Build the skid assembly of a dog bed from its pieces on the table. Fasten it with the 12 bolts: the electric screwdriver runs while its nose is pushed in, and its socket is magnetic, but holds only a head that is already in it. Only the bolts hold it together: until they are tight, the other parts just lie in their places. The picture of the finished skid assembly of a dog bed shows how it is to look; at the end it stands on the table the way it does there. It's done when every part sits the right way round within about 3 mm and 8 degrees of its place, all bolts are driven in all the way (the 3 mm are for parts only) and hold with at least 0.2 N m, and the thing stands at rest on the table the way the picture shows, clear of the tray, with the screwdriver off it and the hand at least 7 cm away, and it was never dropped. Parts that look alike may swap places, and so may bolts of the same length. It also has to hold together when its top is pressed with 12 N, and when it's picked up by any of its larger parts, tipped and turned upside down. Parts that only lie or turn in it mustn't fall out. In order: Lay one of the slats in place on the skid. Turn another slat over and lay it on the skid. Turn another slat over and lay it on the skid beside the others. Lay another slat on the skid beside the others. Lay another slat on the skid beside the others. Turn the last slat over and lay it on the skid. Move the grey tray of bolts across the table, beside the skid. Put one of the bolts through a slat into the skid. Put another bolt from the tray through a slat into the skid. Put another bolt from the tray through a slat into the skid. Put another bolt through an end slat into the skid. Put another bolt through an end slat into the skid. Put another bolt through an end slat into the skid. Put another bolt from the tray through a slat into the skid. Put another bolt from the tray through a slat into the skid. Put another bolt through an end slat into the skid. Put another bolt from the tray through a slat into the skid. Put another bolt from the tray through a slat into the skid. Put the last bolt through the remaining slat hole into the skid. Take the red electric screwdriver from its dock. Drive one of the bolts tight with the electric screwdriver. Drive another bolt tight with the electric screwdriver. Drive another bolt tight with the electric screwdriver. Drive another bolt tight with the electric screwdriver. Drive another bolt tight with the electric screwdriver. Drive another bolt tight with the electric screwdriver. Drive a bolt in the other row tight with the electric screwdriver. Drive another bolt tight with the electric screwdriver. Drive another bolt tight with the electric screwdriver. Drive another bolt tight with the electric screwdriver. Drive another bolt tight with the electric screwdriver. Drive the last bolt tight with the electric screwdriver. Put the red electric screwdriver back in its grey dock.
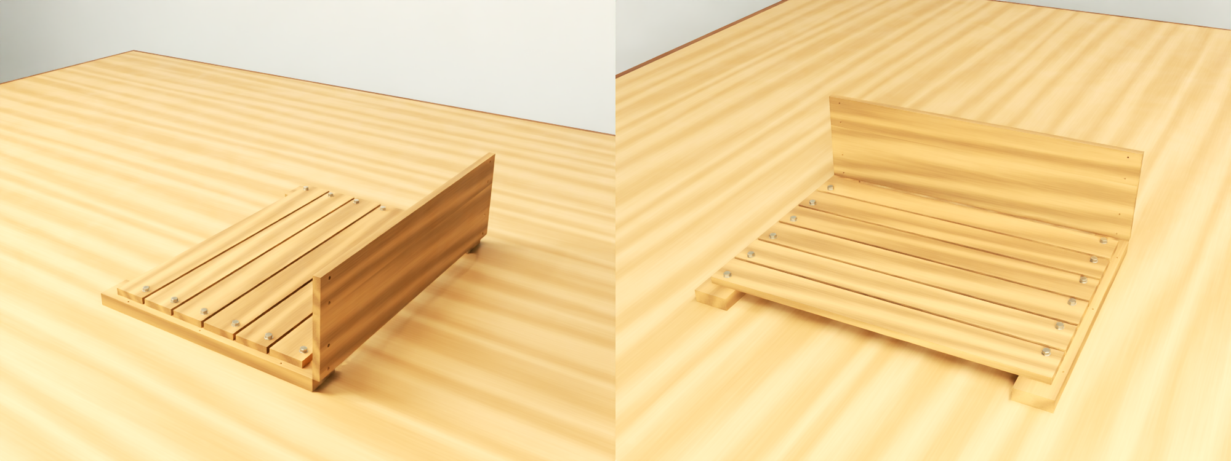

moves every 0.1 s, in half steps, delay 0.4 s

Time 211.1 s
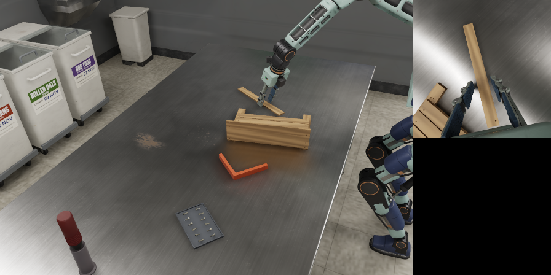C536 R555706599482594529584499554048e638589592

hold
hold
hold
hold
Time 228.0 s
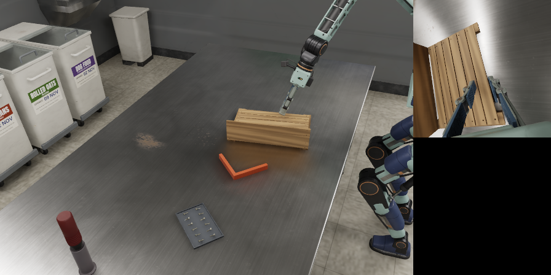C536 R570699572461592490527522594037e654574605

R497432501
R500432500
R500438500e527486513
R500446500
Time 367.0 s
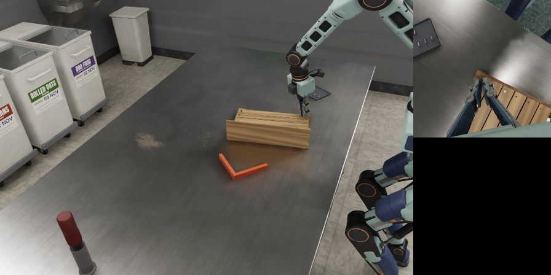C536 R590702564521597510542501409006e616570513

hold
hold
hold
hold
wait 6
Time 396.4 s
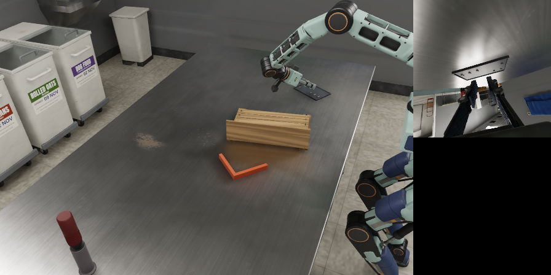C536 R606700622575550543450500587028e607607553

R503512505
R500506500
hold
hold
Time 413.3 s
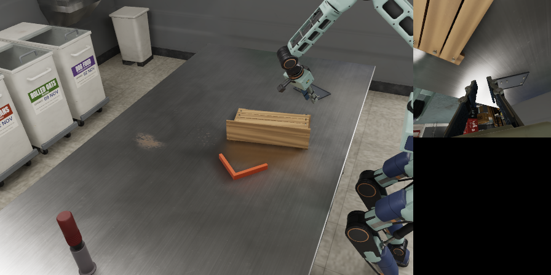C536 R599697586548580535442500581028e621575543

R514514566522494473500
R512518559518496477500
R511520548515496480500
R508520528510498489500
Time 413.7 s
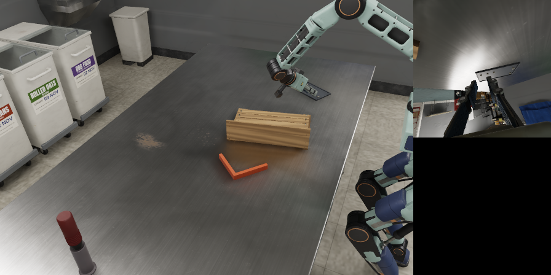C536 R603699602564560548440500580028e611590545

R503518509
R502510501
R501504498500498500500
hold
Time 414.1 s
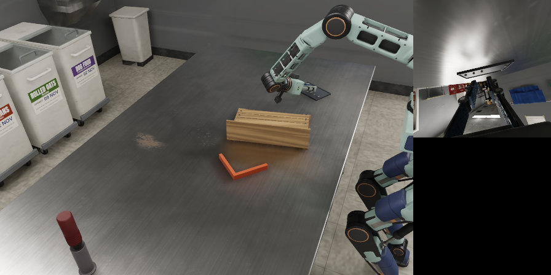C536 R606703615572540557438501578028e603608547

hold
hold
hold
hold
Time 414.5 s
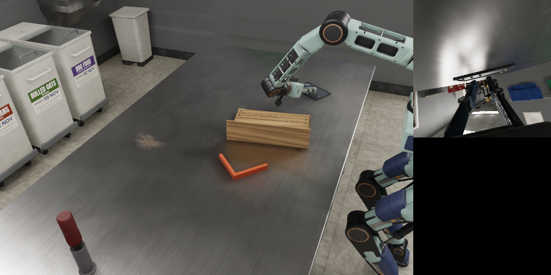C536 R606705616572539558437500578028e603609547

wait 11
R502500501500500500483
R501502503
R503504503
R502506501
R501508498
R499508497
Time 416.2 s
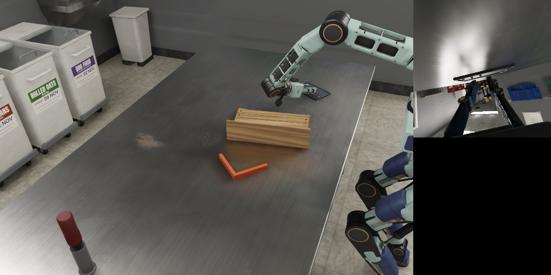C536 R606705616572539558437500578020e603609547

R500510500
R499508502
R499506502
R500504500
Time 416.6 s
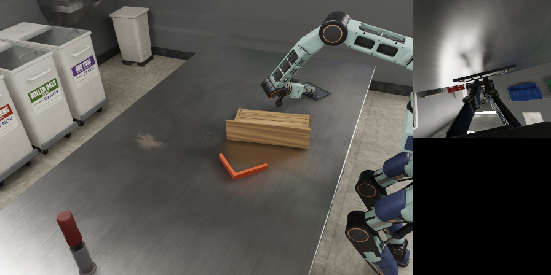C536 R606706616572539558437500578011e602610547

R500502500501502503489
R500502500500500500500
hold
hold
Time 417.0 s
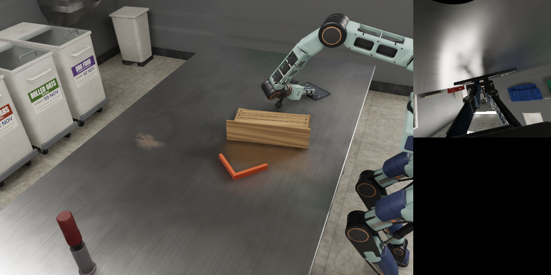C536 R606707616572539558437500578011e602611547

hold
hold
hold
hold
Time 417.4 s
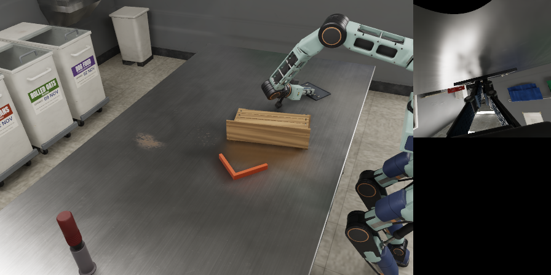C536 R606708616572538558437500578006e602611547

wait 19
R500492500
R500482500
R499474485494500506500
R494474462487500515500
R489476446482500523500
R486482441478502527500
R485484438477502526500
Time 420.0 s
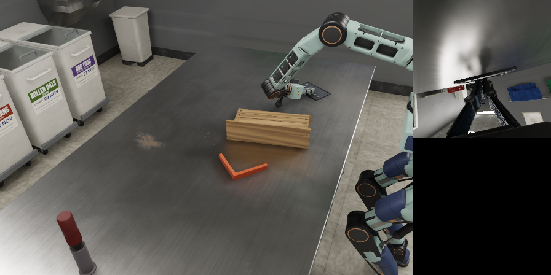C536 R606705616572539558437500578006e603607546

R487488439477502526500
R486490436476502528500
R484492435476502528500e553436505
R480492434476502528500
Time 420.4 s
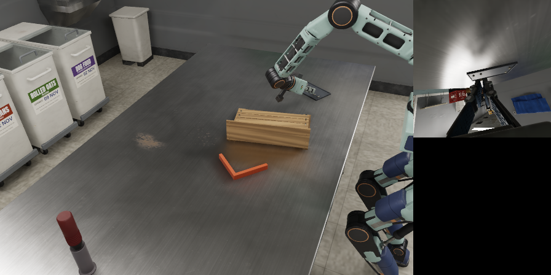C536 R604700604563558551437500577006e611589544

R481494437476502528500
R484494435476500528500
R484494434476500528500
R482494433476502528500
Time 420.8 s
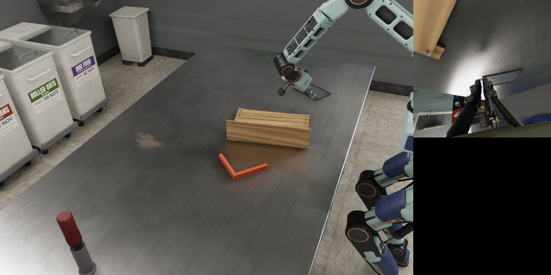C536 R601698590549578539437500578006e621575544

R482496435476502528500
R482498435475500530500
R482498435475500530500
R482498435476500528500
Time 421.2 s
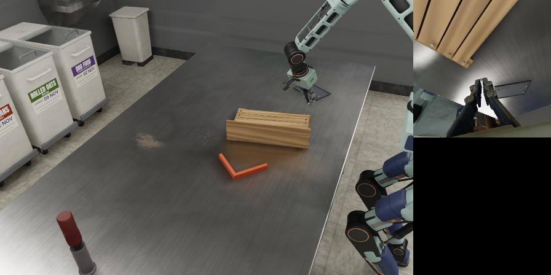C536 R597697578533590527437500577006e629567544

R482498435476500528500
R483502437476500528500
R482506439476500528500
R484512446477500524500
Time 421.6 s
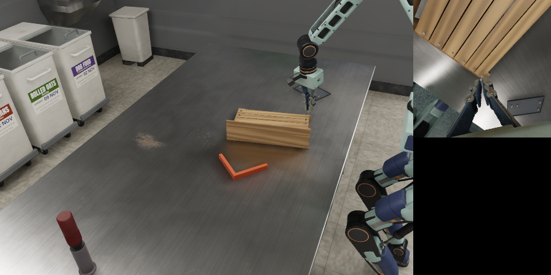C536 R593696562510599508437500578006e642559544

R488514454481500519500
R491518470487500513500
R496520488
R499514497
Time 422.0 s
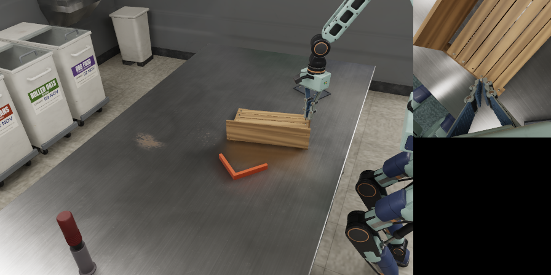C536 R590696548490599492437500578006e650558548

R500506500
hold
hold
hold
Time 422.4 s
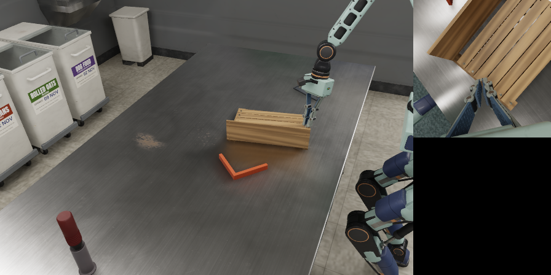C536 R588700543483597484437502577006e650561553

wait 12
R500504500504500501500
R500506500506500502500
R500506500506500502500
R500504500503500503500
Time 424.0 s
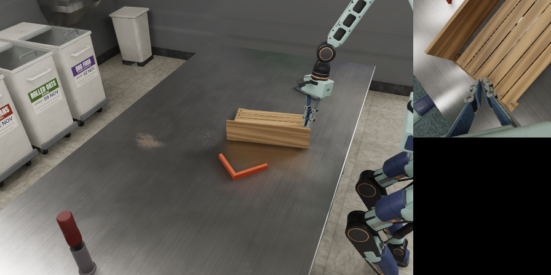C536 R588700543483597484437501577006e650561553

R498502499501500504500
R498500499501500504500
R498500499497500503500
R498502499493500502500
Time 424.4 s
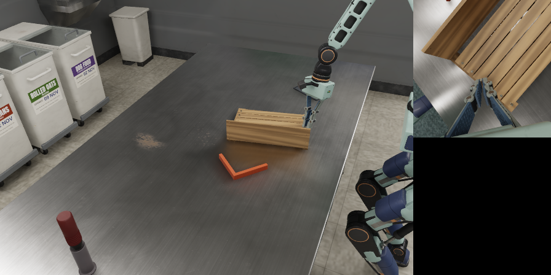C536 R588702543482598488437498577006e649560551

R500502500492500497500
R501502498494500492500
R501502498501500490500
R501504498505500491500
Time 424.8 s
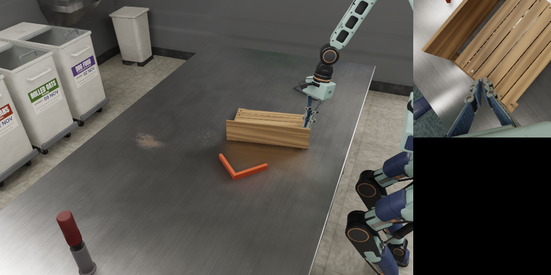C536 R588702543480597487437497578006e649560551

R500502500508500496500
R502500501508500501500
R502500501509498505500
R500500500506498506500
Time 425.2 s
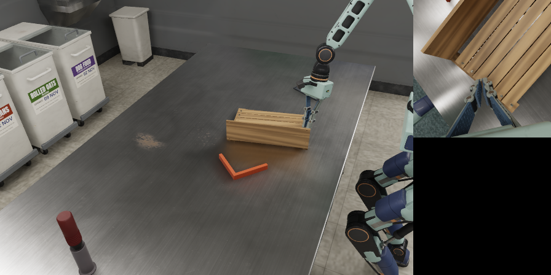C536 R588702543485598486437502578006e648561552

R499500502501500509500
R499502502496500507500
R500502500494500500500
R500502500495500496500
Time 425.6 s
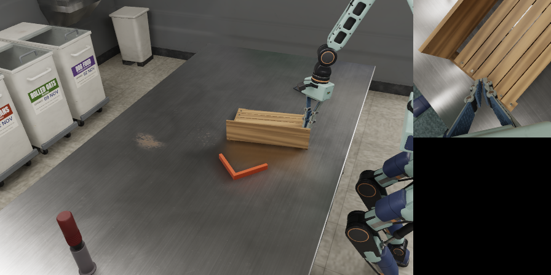C536 R588702543482598491436496577006e646559548

R500502500497500497500
R500504500
hold
hold
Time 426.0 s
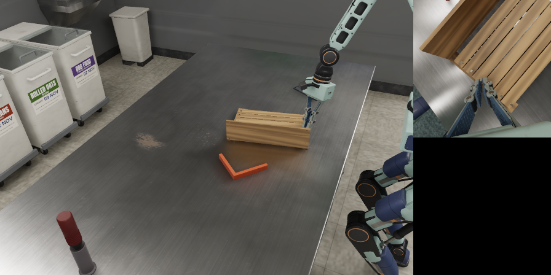C536 R588702543481597488437497577006e648561551

hold
hold
hold
hold
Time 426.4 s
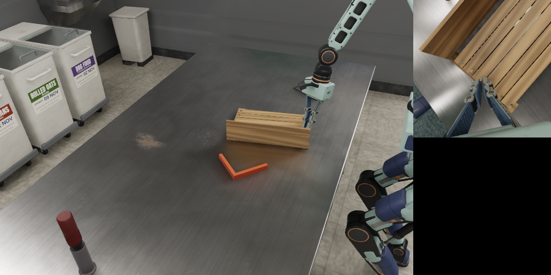C536 R588702543481597487437498577006e648561552

hold
hold
hold
hold
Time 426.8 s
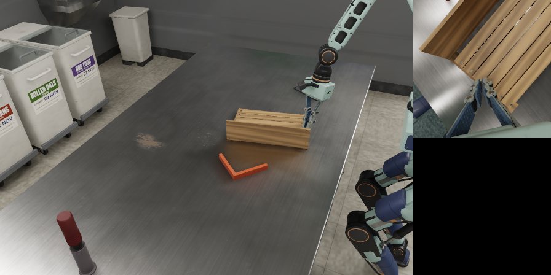C536 R588702543481597487437498577006e648561552

hold
hold
hold
hold
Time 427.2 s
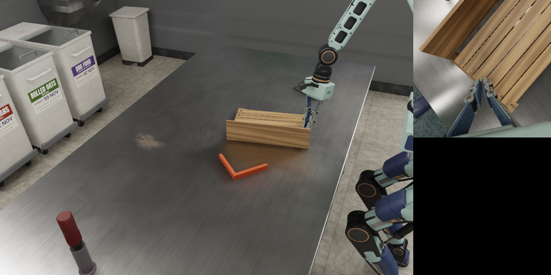C536 R588702543481597487437498577006e648561552

hold
hold
hold
hold
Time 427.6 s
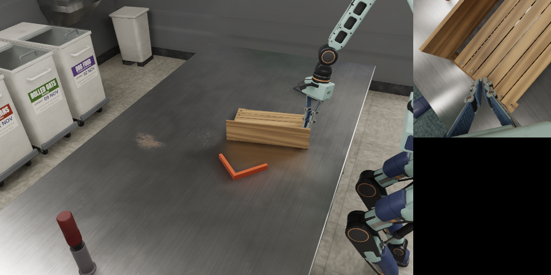C536 R588702543481597487437498577006e648561552

hold
hold
R501504498501500498514
R501504498501500498505
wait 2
R500504500
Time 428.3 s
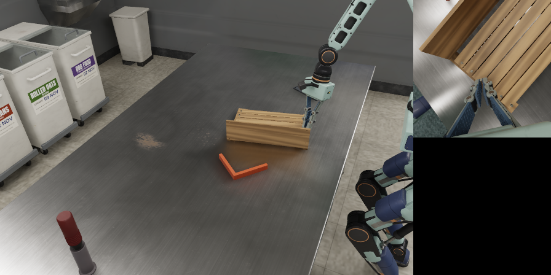C536 R588702543481597487437498577006e648561551

hold
R500500500
R500494500
R501488503
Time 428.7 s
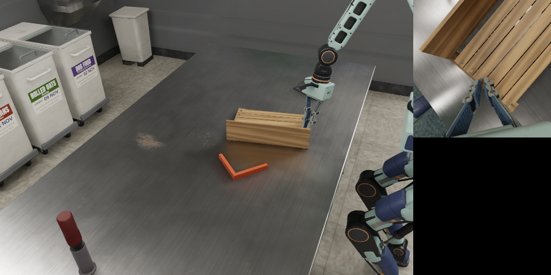C536 R588702543482598488437498577011e648561551

R503484503
R506484515504500495500
R511484531509502486500
R513486544515502480500
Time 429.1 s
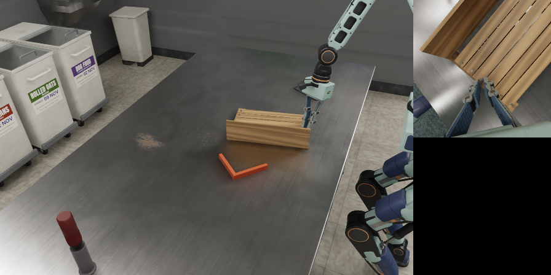C536 R588702543482598488437498577011e649560551

R516490552519502475500
R519494557522502472517
R518496559524502472500
R520498561524502472500
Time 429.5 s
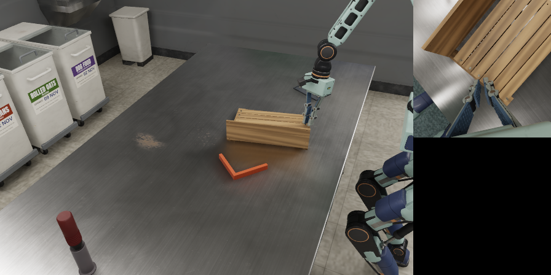C536 R590698548488599492437499578011e648558546

R521502564523502470500
R521502564523502470500
R520502559522502472500
R520500559524502472500
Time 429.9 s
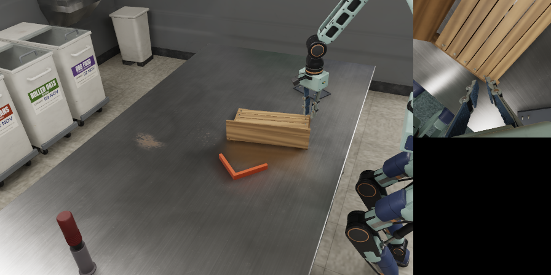C536 R593697558506600506438499578029e642558542

R520500561525502470500e453540503
R518502559522502472500
R518504559522502472500
R518504559523502470500
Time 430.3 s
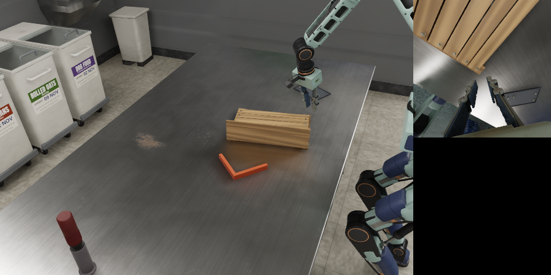C536 R598697572527594521439500579028e633564541

R518504561523502470500
R518506561522502472500
R518508559520502471500
R516510558520502471500
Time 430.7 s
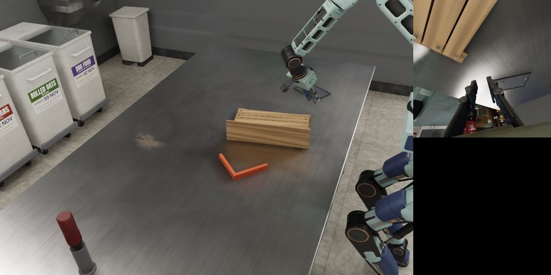C536 R602697586549579536440500580028e620576542

R518512559520502471500
R516514552519500475500
R514516547518500477500
R510518533514500484500
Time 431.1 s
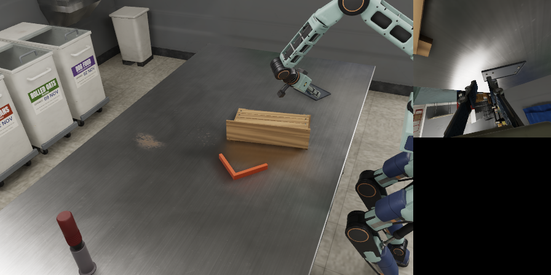C536 R606699599565560546442500582028e609591544

R504518514
R501512503
R500506500500498500500
hold
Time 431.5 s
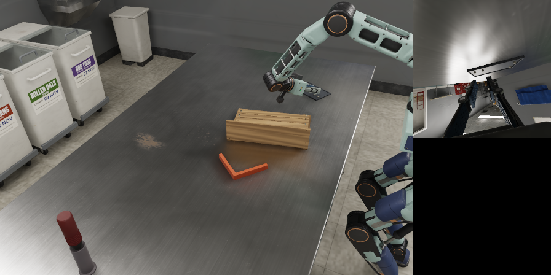C536 R609702610576540551444500583028e603606546

hold
hold
hold
hold
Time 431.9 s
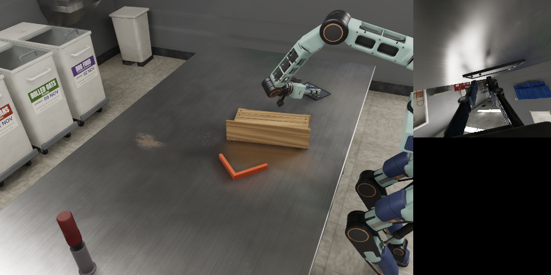C536 R609704611576538553443500582028e602608546

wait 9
R500500500500500500483
R498504499
R498506499
R498508499
R498508499
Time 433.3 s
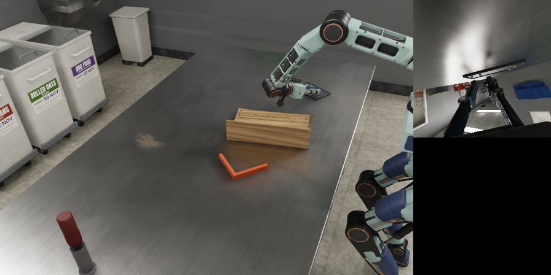C536 R609704611576539553443500582028e602608546

R498510499
R500510500
R502508501
R502506501
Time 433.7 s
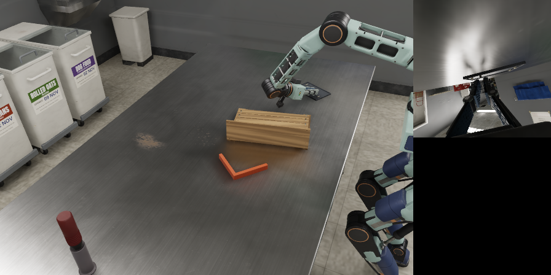C536 R609705611576539553443500582011e602609546

R500504500
R500502500502502501489
hold
R498502499498500499500
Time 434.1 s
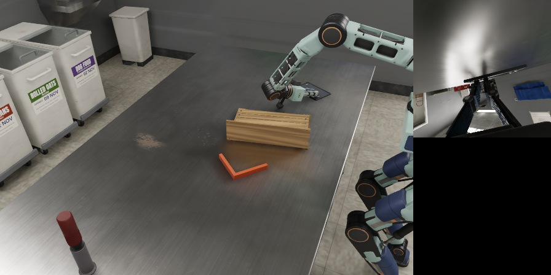C536 R609707611576539553443500582011e602611546

R498502499498498499500
hold
hold
hold
